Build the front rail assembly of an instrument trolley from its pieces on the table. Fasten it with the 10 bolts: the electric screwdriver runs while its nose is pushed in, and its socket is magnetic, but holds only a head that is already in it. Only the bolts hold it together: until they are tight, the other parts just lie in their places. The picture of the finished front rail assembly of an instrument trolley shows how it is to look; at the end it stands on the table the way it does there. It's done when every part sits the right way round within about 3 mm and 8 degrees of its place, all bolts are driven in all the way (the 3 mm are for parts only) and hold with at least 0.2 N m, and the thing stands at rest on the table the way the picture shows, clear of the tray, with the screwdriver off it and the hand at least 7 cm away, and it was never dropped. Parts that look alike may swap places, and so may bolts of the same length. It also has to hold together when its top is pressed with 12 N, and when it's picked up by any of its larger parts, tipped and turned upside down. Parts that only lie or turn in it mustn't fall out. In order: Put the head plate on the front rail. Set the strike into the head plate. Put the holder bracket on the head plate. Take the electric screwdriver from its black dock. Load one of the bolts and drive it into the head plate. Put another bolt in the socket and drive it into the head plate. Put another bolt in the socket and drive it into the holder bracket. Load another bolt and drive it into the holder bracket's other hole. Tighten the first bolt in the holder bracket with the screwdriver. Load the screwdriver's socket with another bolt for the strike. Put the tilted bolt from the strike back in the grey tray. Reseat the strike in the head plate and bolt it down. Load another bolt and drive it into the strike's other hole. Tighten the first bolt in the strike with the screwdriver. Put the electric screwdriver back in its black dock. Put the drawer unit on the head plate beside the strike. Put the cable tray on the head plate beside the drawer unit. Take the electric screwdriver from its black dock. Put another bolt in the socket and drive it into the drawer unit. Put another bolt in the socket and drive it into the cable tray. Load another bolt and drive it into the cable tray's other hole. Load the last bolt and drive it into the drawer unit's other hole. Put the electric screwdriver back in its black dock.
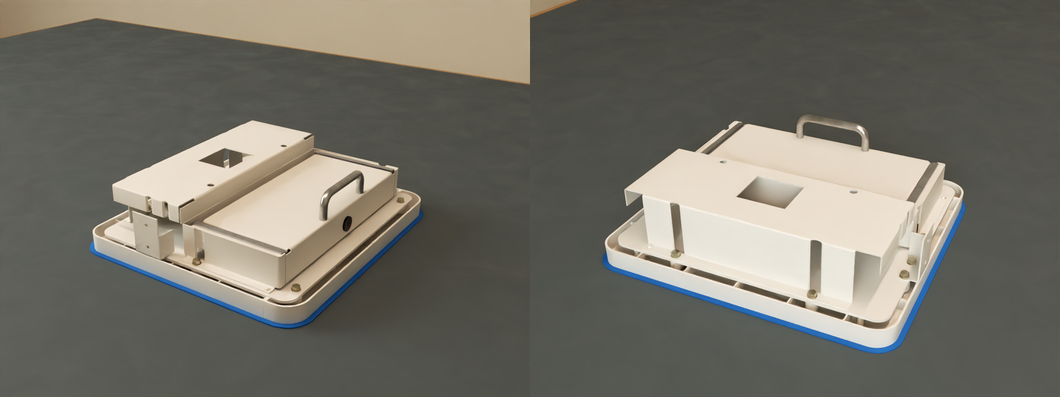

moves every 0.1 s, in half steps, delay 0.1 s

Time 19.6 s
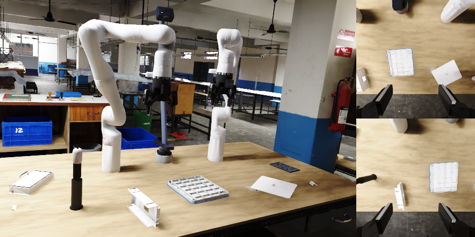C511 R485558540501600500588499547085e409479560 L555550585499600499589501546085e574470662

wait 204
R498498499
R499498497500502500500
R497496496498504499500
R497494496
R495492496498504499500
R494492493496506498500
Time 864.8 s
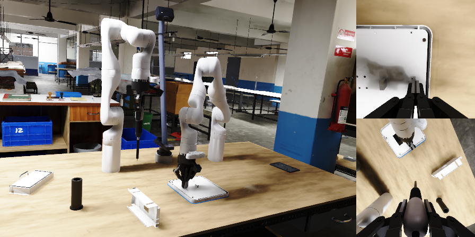C511 R464563544501600499496499400034e419469608 L518638553501600502414502449000e538505607

L499502502
L499504502
hold
hold
hold
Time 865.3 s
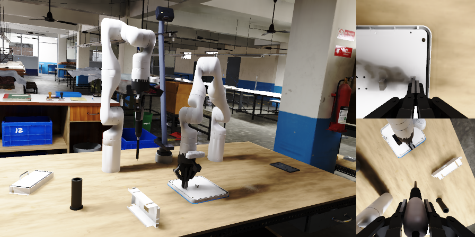C511 R464563544501600499496499400034e419469608 L518638554501600500413501450000e538504608

hold
hold
hold
hold
hold
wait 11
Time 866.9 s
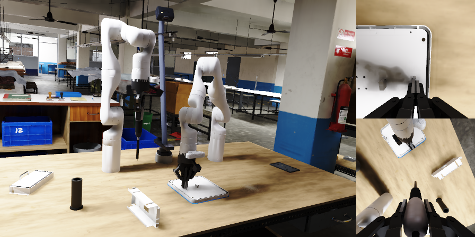C511 R464563544501600499496499400034e419469608 L518638554501600500413501450000e538504608

hold
L500500500500500500514
hold
L500500500500500500507
L500498500
L500494500
L501488498
L501482498
L500486500
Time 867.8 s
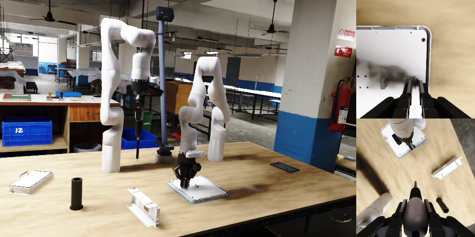C511 R464563544501600499496499400034e419469608 L518637554501600500413501450013e538503608

hold
hold
hold
hold
hold
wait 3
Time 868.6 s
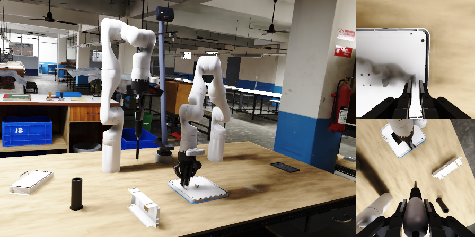C511 R464563544501600499496499400034e419469608 L518635554501600500413501450013e539502609

hold
hold
hold
hold
hold
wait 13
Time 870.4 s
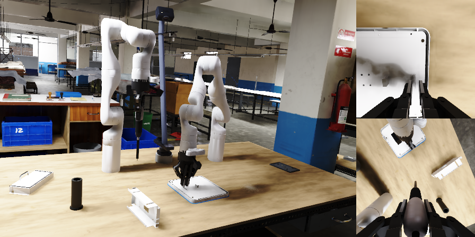C511 R464563544501600499496499400034e419469608 L518635554501600500413501450013e539502609

hold
hold
hold
hold
hold
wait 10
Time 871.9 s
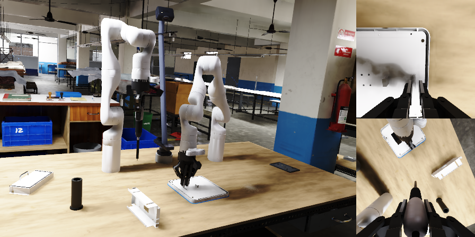C511 R464563544501600499496499400034e419469608 L518635554501600500413501450013e539502609

hold
hold
hold
hold
hold
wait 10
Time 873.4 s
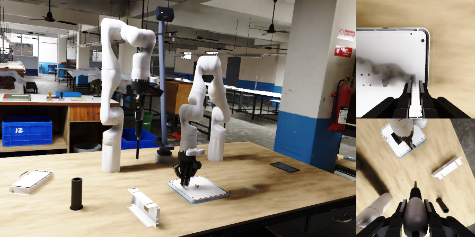C511 R464563544501600499496499400034e419469608 L518635554501600500413501450013e539502609

hold
hold
hold
hold
hold
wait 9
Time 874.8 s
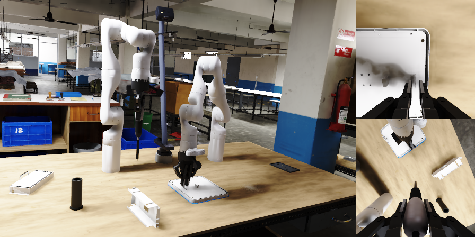C511 R464563544501600499496499400034e419469608 L518635554501600500413501450013e539502609

hold
hold
hold
hold
hold
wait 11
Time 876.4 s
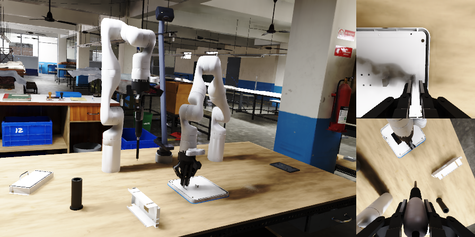C511 R464563544501600499496499400034e419469608 L518635554501600500413501450013e539502609

hold
hold
hold
hold
hold
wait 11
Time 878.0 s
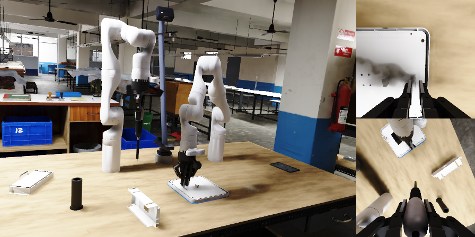C511 R464563544501600499496499400034e419469608 L518635554501600500413501450013e539502609

hold
hold
hold
hold
hold
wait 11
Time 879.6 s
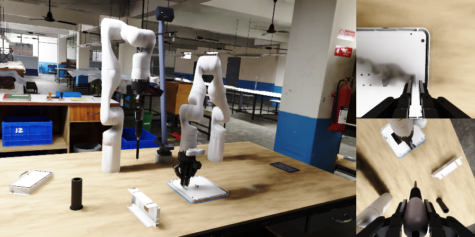C511 R464563544501600499496499400034e419469608 L518635554501600500413501450013e539502609

hold
hold
hold
hold
hold
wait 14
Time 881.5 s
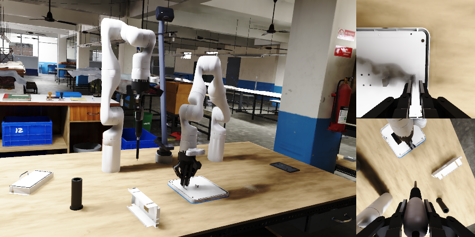C511 R464563544501600499496499400034e419469608 L518635554501600500413501450013e539502609

hold
hold
hold
hold
hold
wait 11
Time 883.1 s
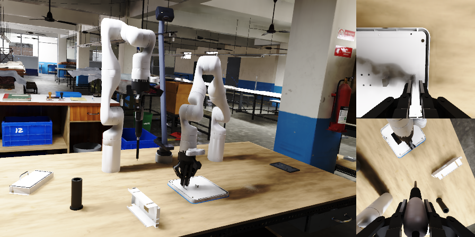C511 R464563544501600499496499400034e419469608 L518635554501600500413501450013e539502609

hold
hold
hold
hold
hold
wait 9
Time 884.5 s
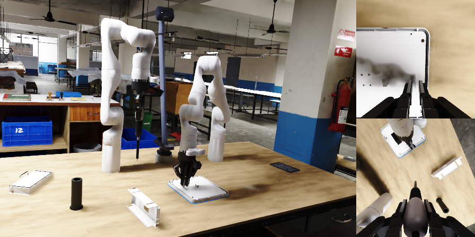C511 R464563544501600499496499400034e419469608 L518635554501600500413501450013e539502609

hold
hold
hold
hold
hold
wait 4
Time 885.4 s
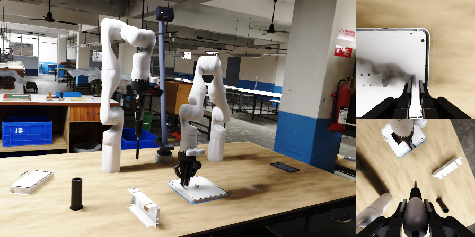C511 R464563544501600499496499400034e419469608 L518635554501600500413501450013e539502609

hold
hold
hold
hold
hold
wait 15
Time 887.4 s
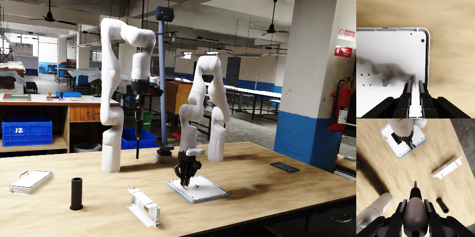C511 R464563544501600499496499400034e419469608 L518635554501600500413501450013e539502609

hold
hold
hold
hold
hold
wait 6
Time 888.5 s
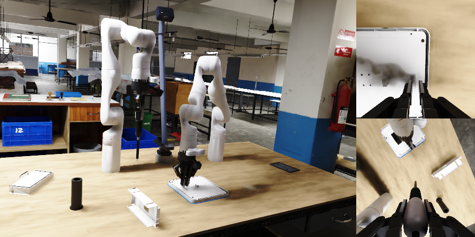C511 R464563544501600499496499400034e419469608 L518635554501600500413501450013e539502609

hold
hold
hold
hold
hold
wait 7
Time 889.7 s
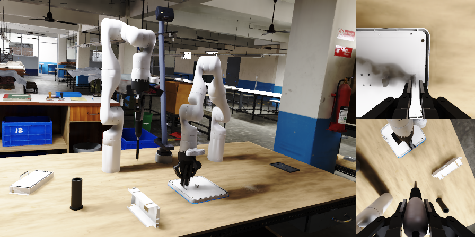C511 R464563544501600499496499400034e419469608 L518635554501600500413501450013e539502609

hold
hold
hold
hold
hold
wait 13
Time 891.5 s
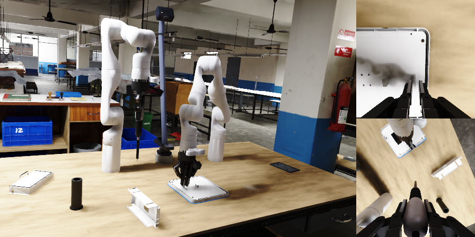C511 R464563544501600499496499400034e419469608 L518635554501600500413501450013e539502609

hold
hold
hold
hold
hold
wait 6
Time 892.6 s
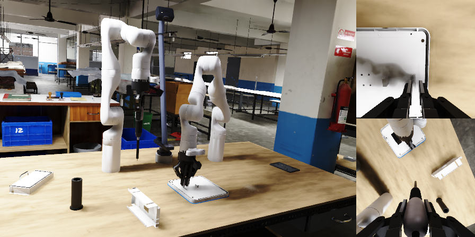C511 R464563544501600499496499400034e419469608 L518635554501600500413501450013e539502609

hold
hold
hold
hold
hold
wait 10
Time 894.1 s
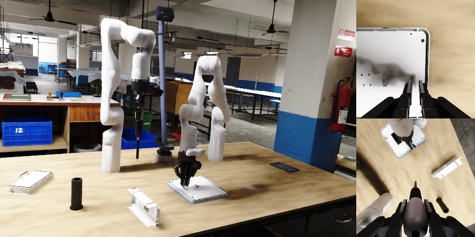C511 R464563544501600499496499400034e419469608 L518635554501600500413501450013e539502609

hold
hold
hold
hold
hold
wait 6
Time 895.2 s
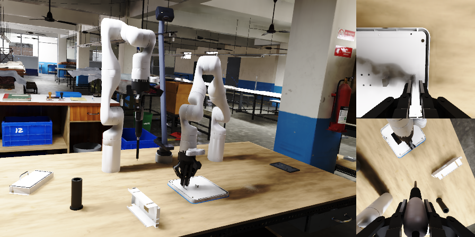C511 R464563544501600499496499400034e419469608 L518635554501600500413501450013e539502609

hold
hold
hold
hold
hold
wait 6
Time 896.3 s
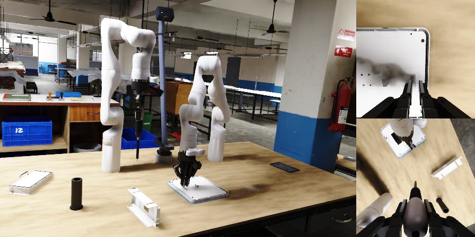C511 R464563544501600499496499400034e419469608 L518635554501600500413501450013e539502609

R513502502 L500490500
R539508507 L500466500
R566514511 L513452506498496499500
R583518513 L542458524500484500500
R591522514 L568480543502474501500
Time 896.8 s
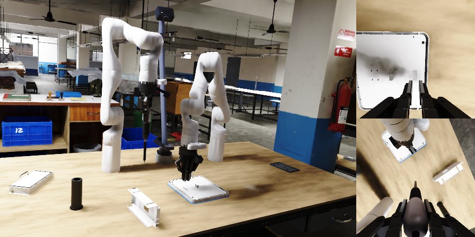C511 R474565546501600499496499400034e421469605 L520628555501600499415501448013e540499612

R594522516 L584490551500470500500
R593522518498500499500 L588498557500468500500
R594522516 L589500560502466501500
R596522517500500500500 L590498558502466501503
R597522515500500500500 L584498560500466500500
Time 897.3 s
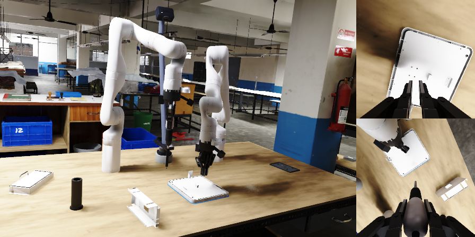C511 R499571550500600499496499400034e433470593 L542626569501600500434501425013e550489621

R595524514 L587500559500466500500
R589528514 L587502559502468501500
R574538513 L587500559502468501495
R549548508 L587500559500466500500
R525554503498500499500 L587500559500466500500
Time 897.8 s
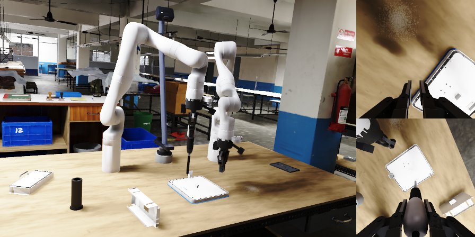C511 R522580554500600499496499400034e451474582 L565626584500600500460500408015e560482629

R506554501 L587500559503466499500
R500542500 L585500558501466498500
R498520499 L586502561500466500500
L586500561500468500500
L584498560502468501500
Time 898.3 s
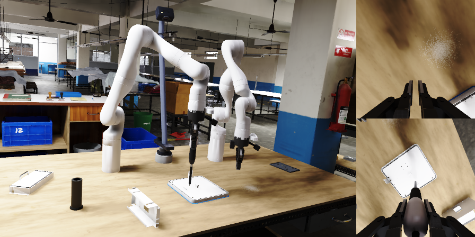C511 R524591554500600498496498400034e457477580 L589626600499600500491500400011e571478636

L584500560502466501503
L586500561500466500503
L586500561501466498503
L586500561501466498503
L584502560502466501496
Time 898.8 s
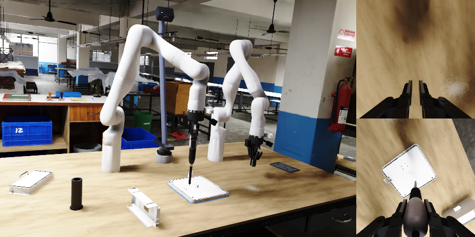C511 R523591554500600498496498400034e457477580 L612626616499600500522501402014e582477640

L583502562502466501500
L585500563501466498500
L585500563501468498505
L585500563500466500500
L583500562500466500500
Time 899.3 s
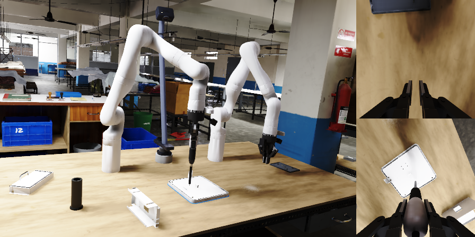C511 R523591554500600498496498400034e457477580 L634626632499600501551501414010e595478643

L583502564502466501500
L583502564502466501500
L584500565500466500500
L584498565501468498500
L582502566501468498500
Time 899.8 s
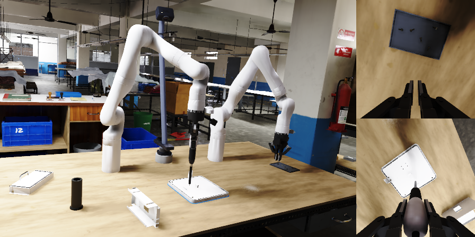C511 R523591554500600498496498400034e457477580 L657626649498600500576502435009e610483644

L577508561500468500500
L563520550500474500500
L534538523
L506544505500496500500
L499524497
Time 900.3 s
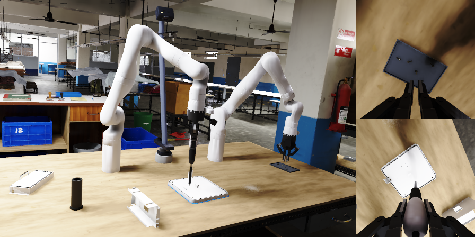C511 R523591554500600498496498400034e457477580 L672631660497600500587502451009e625490646

hold
hold
L498500499
hold
hold
L500500500
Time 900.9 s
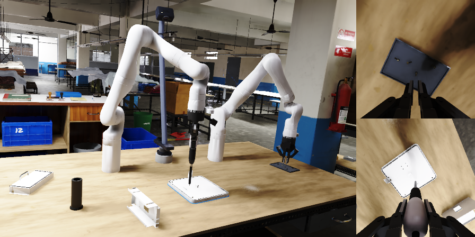C511 R523591554500600498496498400034e457477580 L672634660498600500588502452009e627492645

hold
hold
hold
hold
hold
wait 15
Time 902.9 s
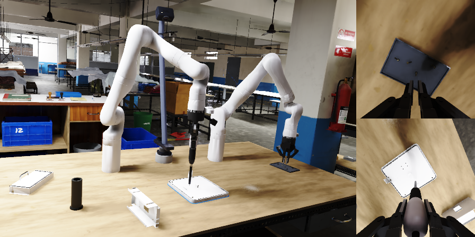C511 R523591554500600498496498400034e457477580 L672634660498600500588502452009e627492645

hold
hold
hold
hold
hold
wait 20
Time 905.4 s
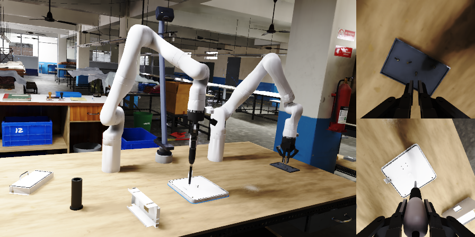C511 R523591554500600498496498400034e457477580 L672634660498600500588502452009e627492645

hold
hold
hold
hold
hold
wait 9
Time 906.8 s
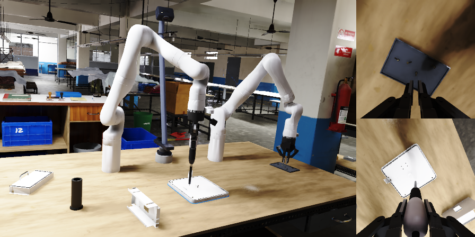C511 R523591554500600498496498400034e457477580 L672634660498600500588502452009e627492645

hold
hold
hold
hold
hold
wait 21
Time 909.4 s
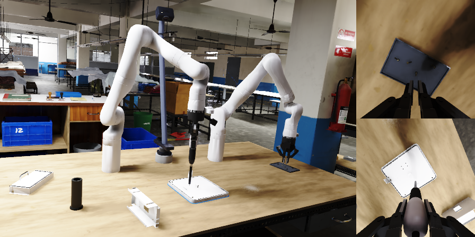C511 R523591554500600498496498400034e457477580 L672634660498600500588502452009e627492645

hold
hold
hold
hold
hold
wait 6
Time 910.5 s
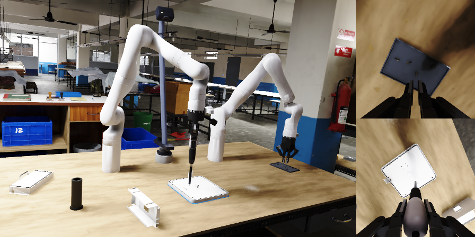C511 R523591554500600498496498400034e457477580 L672634660498600500588502452009e627492645

hold
hold
hold
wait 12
R497500496 L500504500500502500500
R493502488502498501500 L500512500500506500500
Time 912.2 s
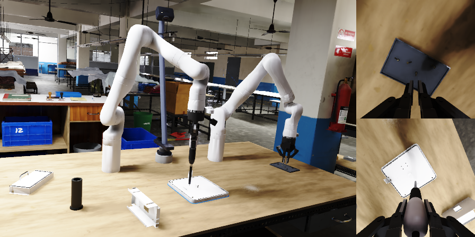C511 R523591554500600498496498400034e457477580 L672634660498600500588502452009e627492645

R488504483 L500522500500510500500
R490504484503500499500 L500524500500512500500
R494502490 L500524500500510500500
L501522498
R500500500 L500518500
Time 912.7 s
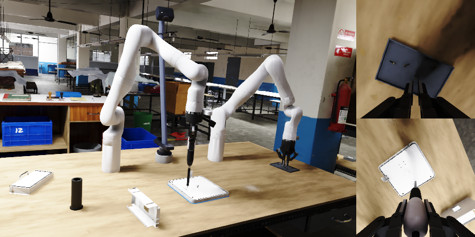C511 R521592550500600500496500400034e456477578 L672639660498600501583502445009e631494646

R500500500 L500512500
L500506500
L500504500500500500497
L500504500500500500495
hold
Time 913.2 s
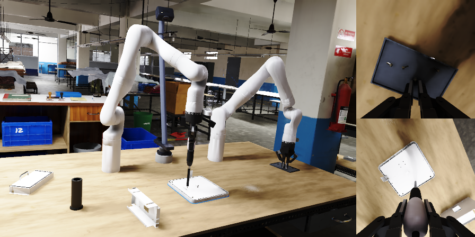C511 R521592550500600500496500400034e456477578 L672642660498600501583502444009e633495646

L498498499
hold
L500504500
hold
hold
